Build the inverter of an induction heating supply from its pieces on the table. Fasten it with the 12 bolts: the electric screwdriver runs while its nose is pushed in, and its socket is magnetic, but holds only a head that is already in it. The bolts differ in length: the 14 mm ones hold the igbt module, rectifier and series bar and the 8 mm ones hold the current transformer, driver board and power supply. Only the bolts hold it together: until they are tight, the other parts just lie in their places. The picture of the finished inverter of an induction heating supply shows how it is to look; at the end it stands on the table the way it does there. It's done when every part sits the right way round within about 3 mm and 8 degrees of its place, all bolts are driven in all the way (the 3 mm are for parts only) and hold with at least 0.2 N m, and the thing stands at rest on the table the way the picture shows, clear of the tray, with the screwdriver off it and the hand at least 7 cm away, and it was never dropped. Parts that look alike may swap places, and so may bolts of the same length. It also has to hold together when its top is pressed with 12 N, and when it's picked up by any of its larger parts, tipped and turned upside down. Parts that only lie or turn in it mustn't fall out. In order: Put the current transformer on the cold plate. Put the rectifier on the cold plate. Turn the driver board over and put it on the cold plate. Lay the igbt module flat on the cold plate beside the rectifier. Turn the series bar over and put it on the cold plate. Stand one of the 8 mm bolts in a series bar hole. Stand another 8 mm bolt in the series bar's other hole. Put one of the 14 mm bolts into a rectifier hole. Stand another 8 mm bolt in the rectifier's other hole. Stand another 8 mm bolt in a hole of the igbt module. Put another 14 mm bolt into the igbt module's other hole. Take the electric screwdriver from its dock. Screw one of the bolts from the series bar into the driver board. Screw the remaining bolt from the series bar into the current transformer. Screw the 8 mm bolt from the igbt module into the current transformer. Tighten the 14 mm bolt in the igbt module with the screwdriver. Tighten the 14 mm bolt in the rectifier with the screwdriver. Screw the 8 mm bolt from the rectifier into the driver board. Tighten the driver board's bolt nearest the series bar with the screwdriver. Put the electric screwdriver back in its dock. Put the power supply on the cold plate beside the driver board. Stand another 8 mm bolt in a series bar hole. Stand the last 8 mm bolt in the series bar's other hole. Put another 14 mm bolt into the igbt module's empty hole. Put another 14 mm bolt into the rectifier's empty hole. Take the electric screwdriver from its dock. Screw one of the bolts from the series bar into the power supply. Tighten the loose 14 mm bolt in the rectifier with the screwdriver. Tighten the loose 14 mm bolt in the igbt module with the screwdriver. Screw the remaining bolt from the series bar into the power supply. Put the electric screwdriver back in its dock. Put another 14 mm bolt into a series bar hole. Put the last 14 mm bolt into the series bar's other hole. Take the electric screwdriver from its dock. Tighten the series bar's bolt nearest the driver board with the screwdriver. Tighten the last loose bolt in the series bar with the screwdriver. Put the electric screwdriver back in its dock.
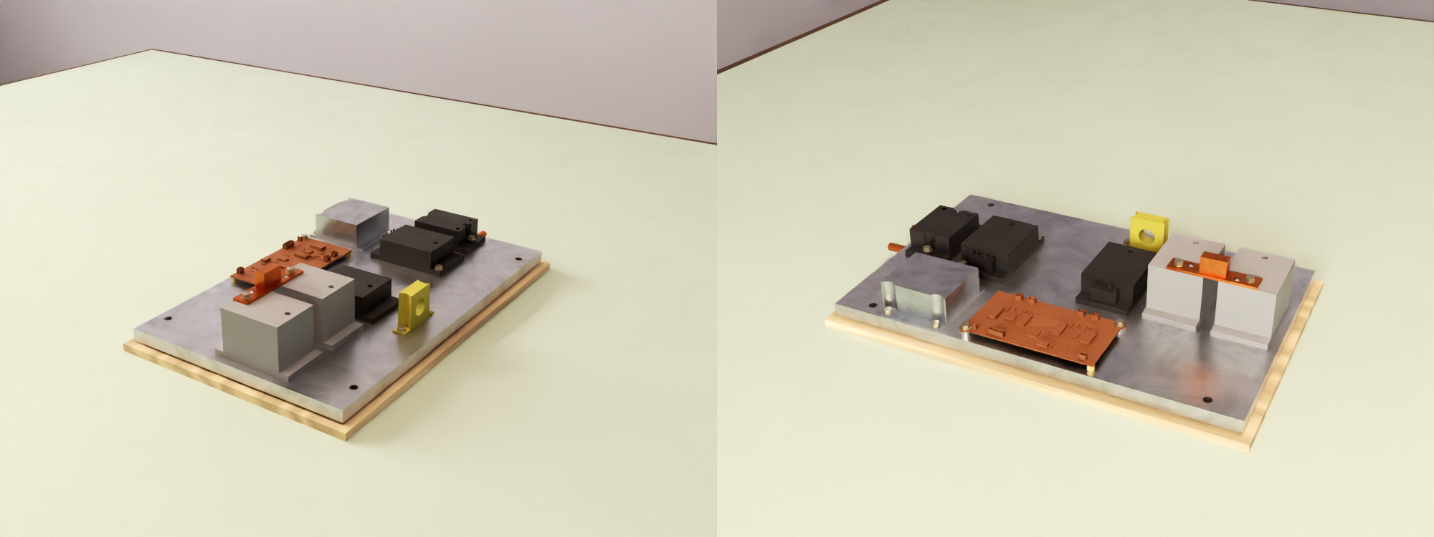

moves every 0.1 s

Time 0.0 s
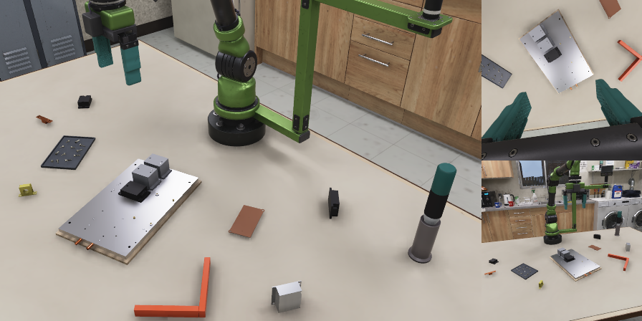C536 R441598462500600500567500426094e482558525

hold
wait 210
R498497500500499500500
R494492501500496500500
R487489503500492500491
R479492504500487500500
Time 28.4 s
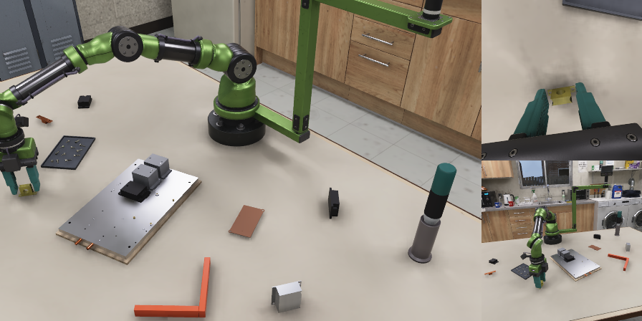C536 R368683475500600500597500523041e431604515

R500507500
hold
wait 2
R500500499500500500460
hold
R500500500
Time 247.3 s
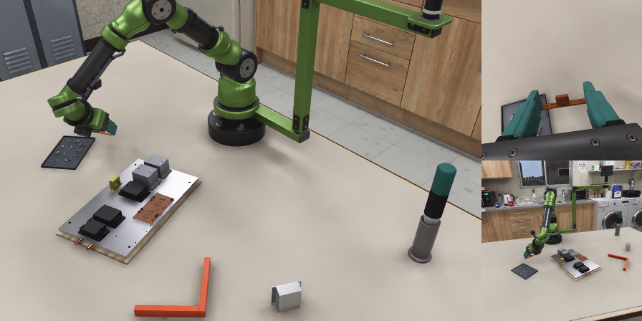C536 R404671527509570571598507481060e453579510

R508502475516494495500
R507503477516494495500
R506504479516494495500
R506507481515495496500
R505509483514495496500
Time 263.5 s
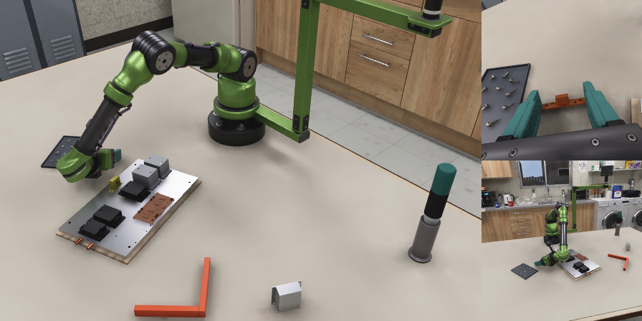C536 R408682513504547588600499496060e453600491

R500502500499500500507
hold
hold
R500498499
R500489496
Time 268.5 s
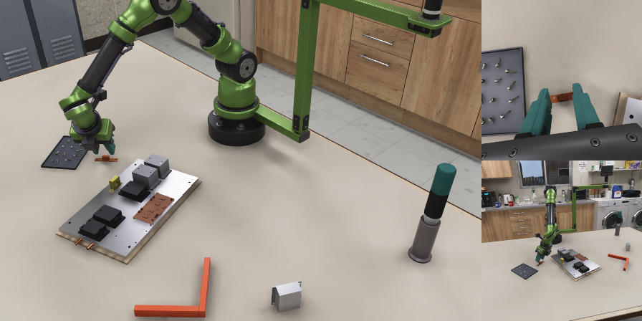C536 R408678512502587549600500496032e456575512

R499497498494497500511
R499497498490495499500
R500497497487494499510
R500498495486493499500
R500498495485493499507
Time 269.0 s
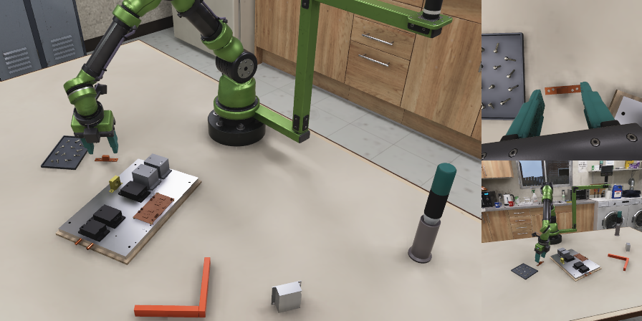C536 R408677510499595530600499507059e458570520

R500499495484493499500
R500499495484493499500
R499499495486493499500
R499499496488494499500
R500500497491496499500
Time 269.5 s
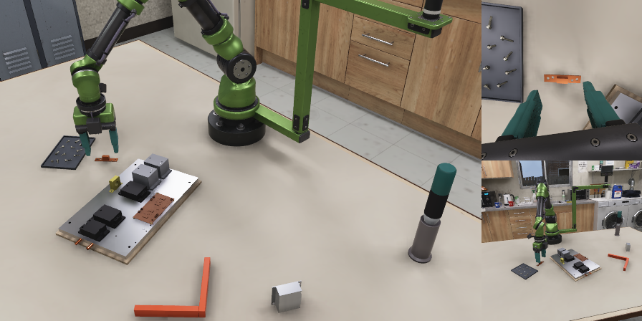C536 R408676507499600505598500519060e459566530

R500499498493497499500
hold
hold
hold
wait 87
R500497501499502500488
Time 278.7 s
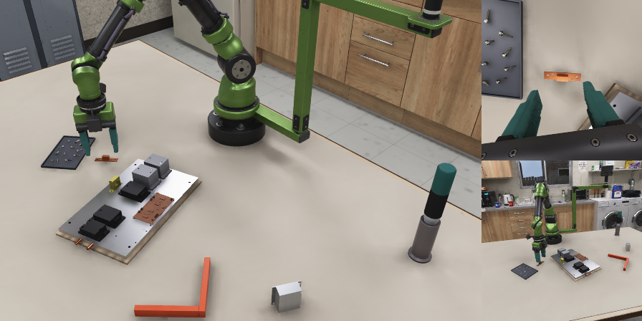C536 R408676507500600500598500520060e458565533

R500491503499506500500
R500491505500511500472
R500497507500515500500
R500507507500514500500
R500517505500510500500
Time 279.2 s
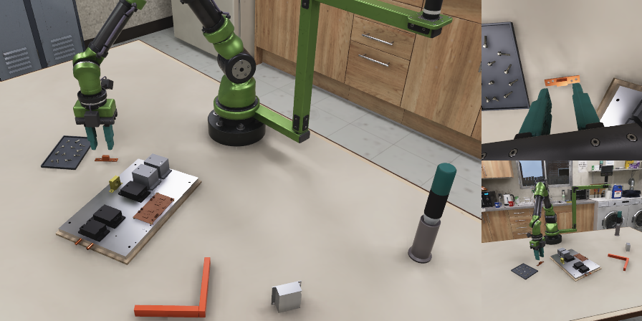C536 R408675510499600500600501499032e460564534

R500521503500505500500
R500518501500502500500
R500515500
R500512500
R500508500
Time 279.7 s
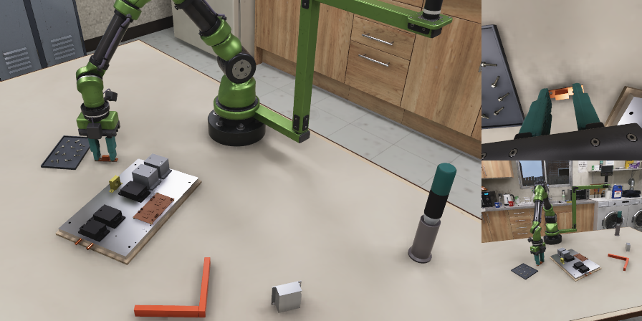C536 R408684510500600500600500496032e455568532

hold
R501501500
R500500500500500500468
hold
hold
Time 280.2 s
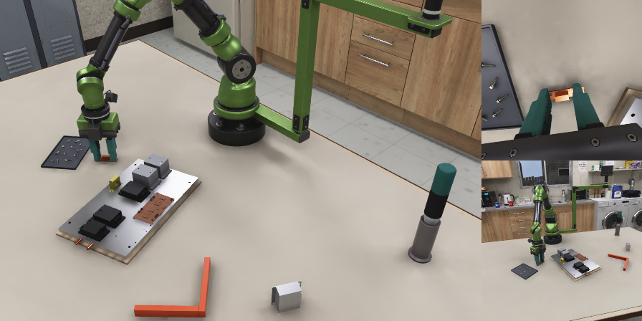C536 R408685510500600500600500496032e454568531

hold
hold
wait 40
R500499500
R501491500500502500500
R502482499500504500500
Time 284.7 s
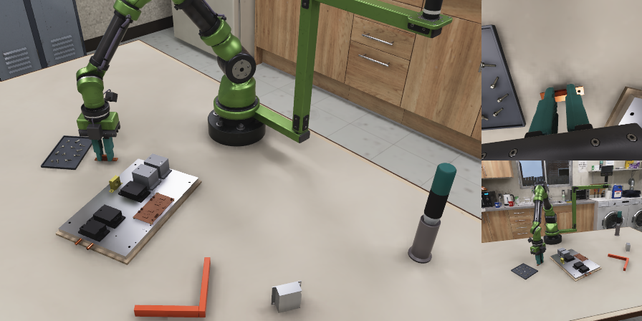C536 R408683510500600500600500495017e455567532

R504479497500509500500
R507480495500514500500
R509483494500517499500
R509487494500518499500
R510490493501518500500
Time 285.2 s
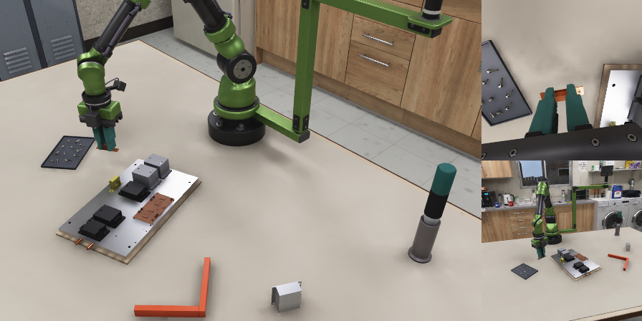C536 R412673508500600500595500470017e463563532

R512491492501518500500
R513491492500518500500
R513492491500518500500
R513493491500518499500
R514493490500518499500
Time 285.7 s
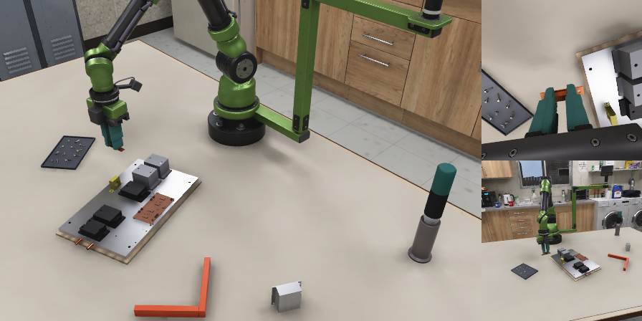C536 R419669503500600500580500440017e470560531

R515494490500519500500
R515495490500519500500
R516495490500518499500
R516495489500518499500
R516496489500518500500
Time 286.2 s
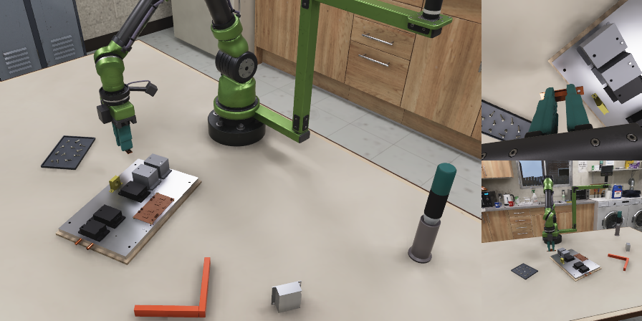C536 R427666498501600500555500416017e476558530

R516497490500518500500
R516497490500518500500
R515497489500519500500
R515497489500519500500
R515498490500518499500
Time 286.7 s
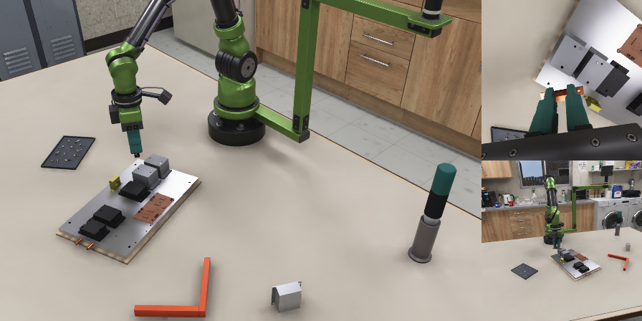C536 R435664492500600500523500403017e481557531

R514499491500518499500
R513499491500518500500
R512500491500519500500
R512500491500519500500
R511501492500518500500
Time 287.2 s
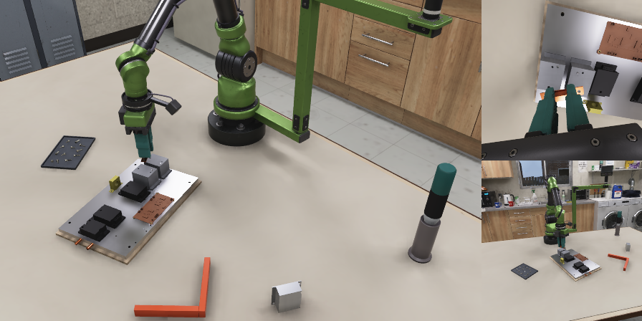C536 R442664487501600500488501401017e483557530

R510501493500518500500
R509502494500518499500
R509503495500516500500
R507506496500513500500
R504509497500509500500
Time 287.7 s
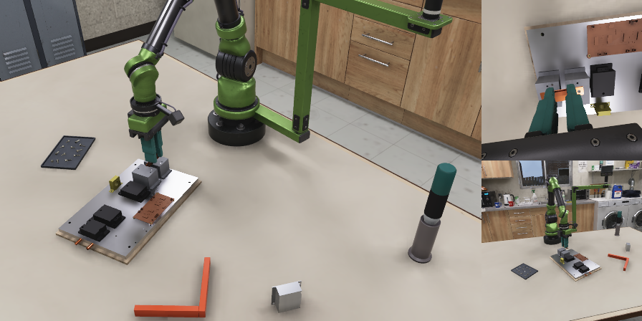C536 R447666484501600500459501409017e484557529

R501510499
R500509500499501500500
R500505500
R500502500500500500500
hold
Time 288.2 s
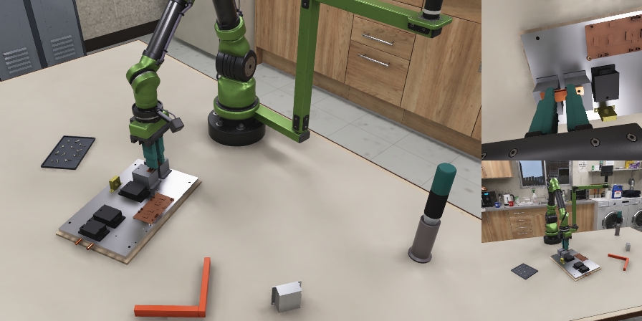C536 R447669484501600500456500410017e483558526

hold
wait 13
R501502500
R501503500
R501504500
hold
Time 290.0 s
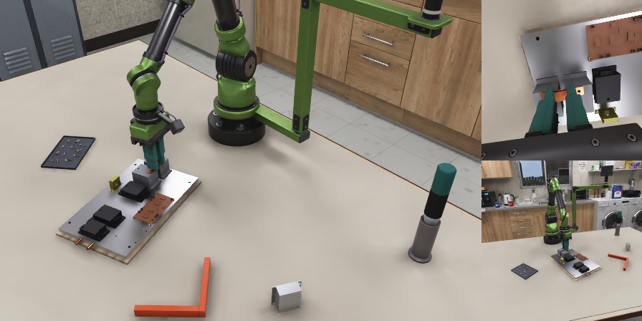C536 R448670484501600500456500410017e483558526

R500501500
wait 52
R500501500500500500515
R500501500500500500507
hold
hold
hold
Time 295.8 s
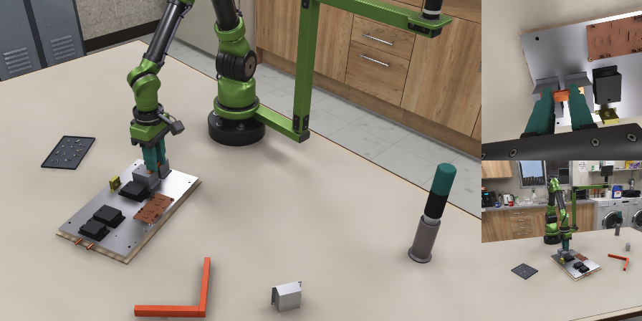C536 R448671484501600500456500410024e483558525

hold
R500499500
R499492500
R497484502500499500511
R485487508500494500500
R470495515500489500523
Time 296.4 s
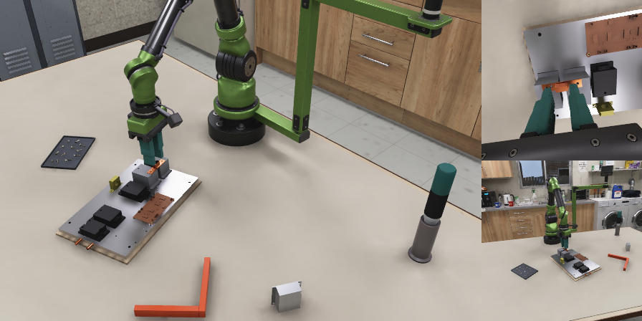C536 R446667485501600500457500410024e484557528

R460501520500487500500
R456501523500487501517
R455501524500488501500
R455500523500489500509
R455501523500489500500
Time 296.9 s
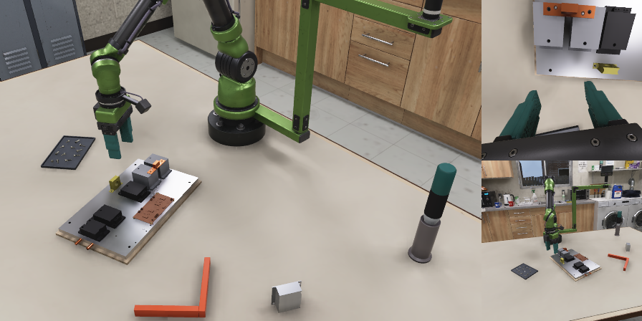C536 R422667497501600500481500402067e474560527

R456501523500489501510
R456501523500490501500
R456500523500490501503
R455500524500489501500
R455501523500488501500
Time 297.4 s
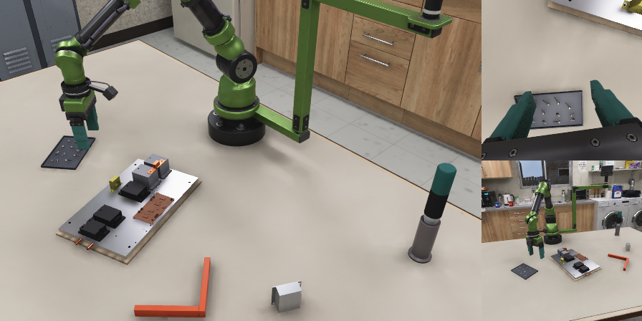C536 R398667510500600500500500400080e460566528

R458501521500488501500
R463502519500488500500
R472502515500490500500
R482502510500493501500
R491501505500496501500
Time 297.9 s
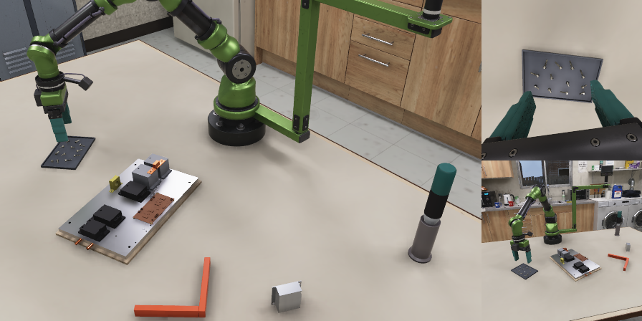C536 R381668519500600500519500402080e448573531

hold
hold
hold
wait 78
R500498500501500499488
R501493499501499496500
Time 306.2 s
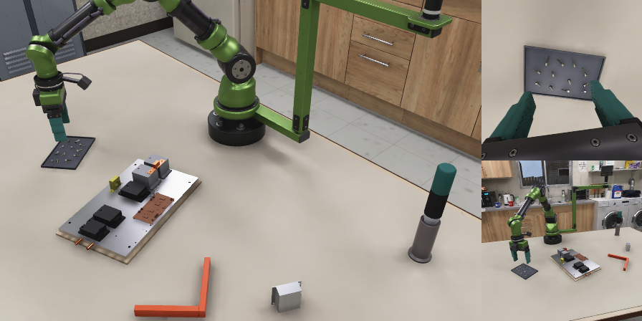C536 R380667519500600500521500402080e447573531

R501493498502497493460
R502499496503495489460
R503509495503495486460
R503521495504495485465
R502528496504495488500
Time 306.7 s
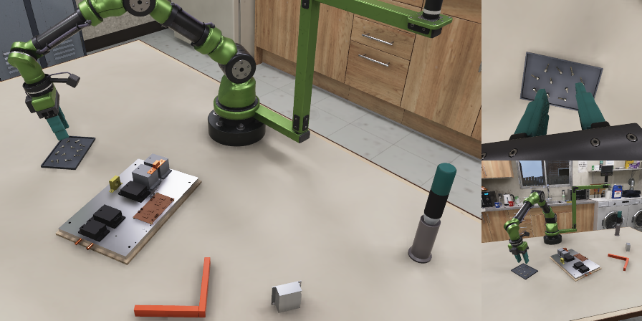C536 R381670517521598507528500404040e439583528

R501530497502496492500
R500526499501498496500
R500518500
R500510500500500500500
R500504500
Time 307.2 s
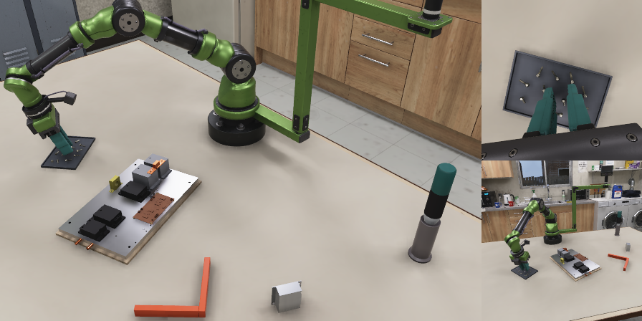C536 R381681516528595510532500405020e433592526

hold
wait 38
R500500500500500500492
hold
hold
hold
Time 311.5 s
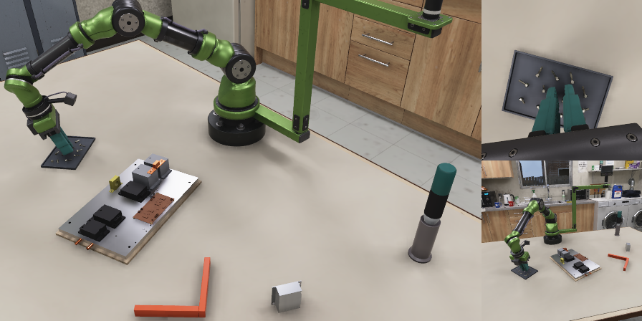C536 R381682516528595510532500405012e433592526

hold
R499502500500501500500
R499506499500502500500
R500506500
hold
R500500500
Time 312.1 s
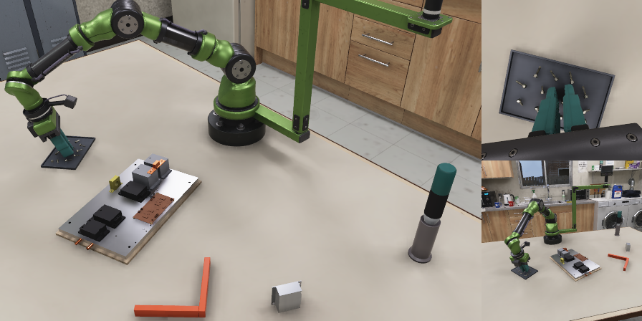C536 R381683516528595509530500405012e433593526

hold
hold
hold
hold
R500500500500500500488
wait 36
R500499500
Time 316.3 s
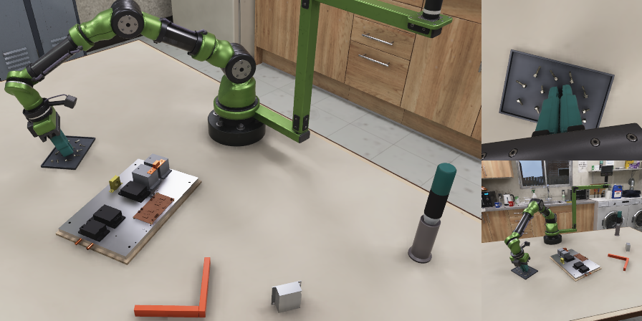C536 R381683516528595509530500405006e433593526

R501490500500501499500
R503479499499502497500
R508472497497505494500
R514471495496509490500
R518475493495511487500
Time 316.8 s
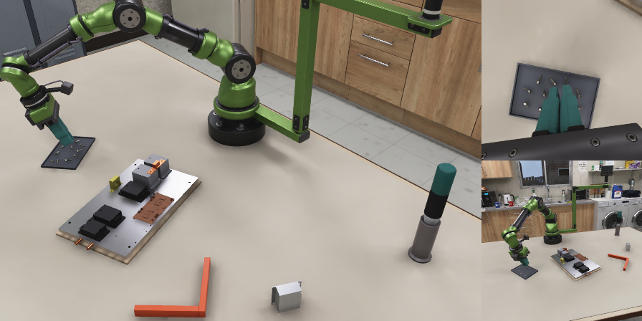C536 R385673515537593503522495403006e434590527

R520481492495511486500
R521485491495511486500
R523487490495511486500
R525488490495511485500
R527489490495512485500
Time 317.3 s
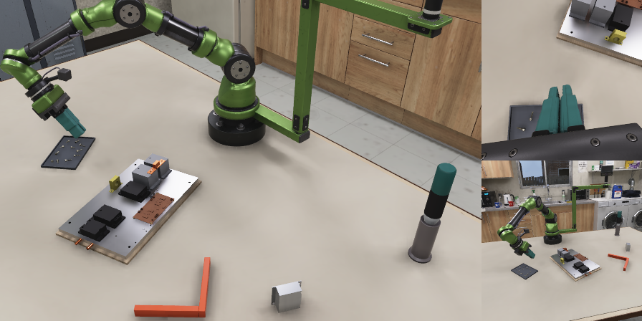C536 R397664510558580485499483401006e434588531

R529491489495512486500
R530492489495511487500
R530492489494511486500
R530493488494511486500
R531494488495511486500
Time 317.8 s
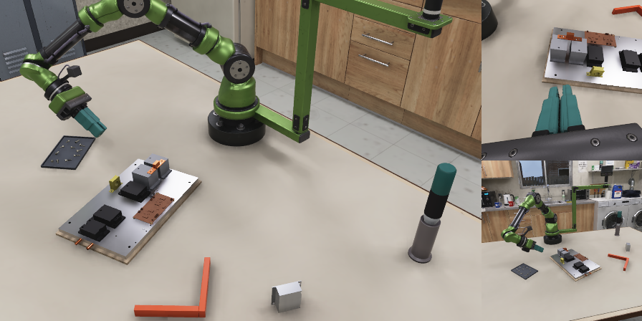C536 R413660504571561464472477407006e437583534

R531495489495511486500
R530496490495512486500
R529497490495512486500
R529498489495511486500
R528499489495511486500
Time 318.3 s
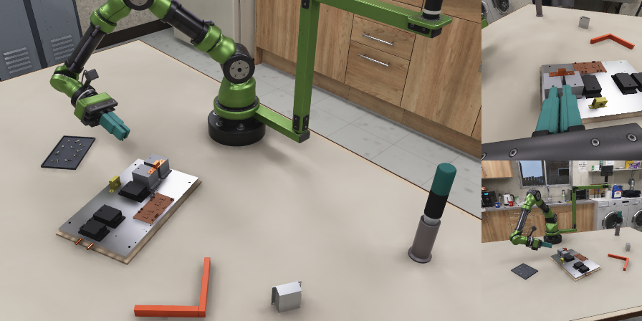C536 R429658498574537444448479418006e440580536

R527500490495511487500
R525501491495511487500
R523502491495511486500
R521503492495511486500
R520505493495511487500
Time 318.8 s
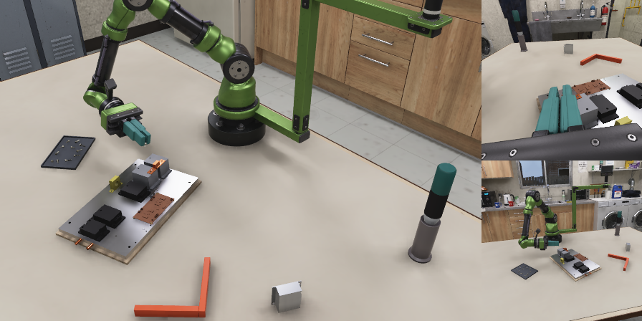C536 R442659493566513426427488432006e438581537

R519507494495511487500e490513499
R516510494496509489500
R512512494497507492500
R507512495498504496500
R504510497
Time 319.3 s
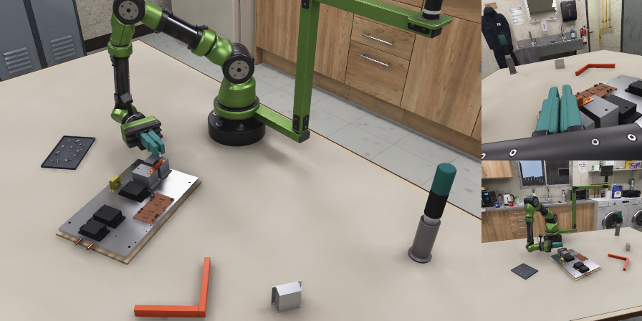C536 R450664490555497417417497445006e432589536

R502505498
hold
R500500500
hold
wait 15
R500501499
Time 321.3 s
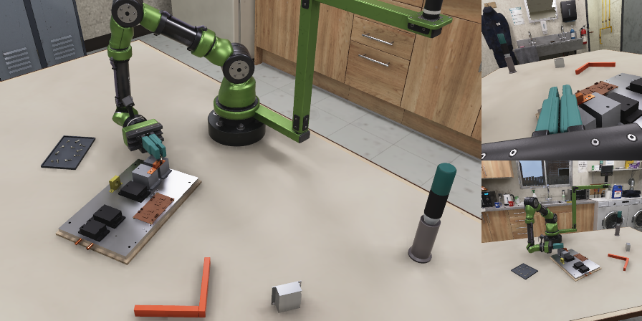C536 R450665489555497417417497445006e432590536

R500503499
R500504499
R500504500
hold
hold
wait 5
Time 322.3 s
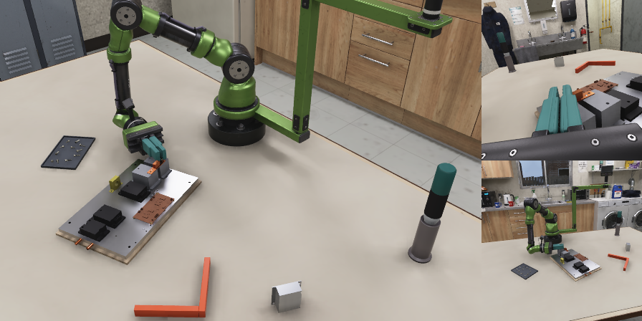C536 R450667489555497417417497445006e431592535

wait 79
R500500500500500499514
R500500500500500499507
R500500500500500500500
hold
hold
